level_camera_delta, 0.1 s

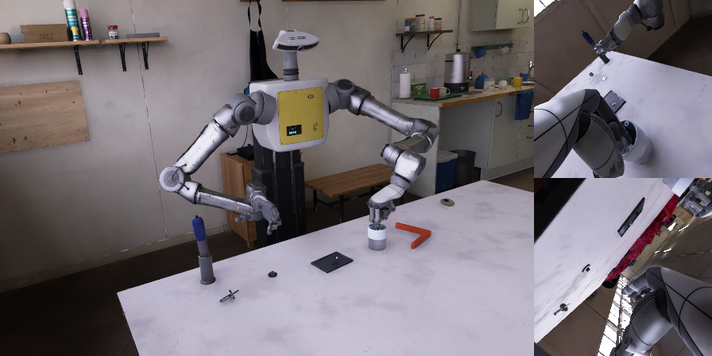R -77 539 1240, -46 1 -89, 88 10 -46, 104, tips 9 -10 133, 25 109 136, 6 112 135, -11 113 132. L 342 590 1289, 0 100 0, 95 0 30, 0, tips 23 -48 87, 19 -51 134, 7 -47 80, -11 -43 71. Base. Camera 1427, -2 29 96, 100 7 0

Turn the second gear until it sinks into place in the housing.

R500500500500500500500t500500500i500503499m500500500r500500500 L498501499t500499501i500498500m500500499r500500500 B500500500
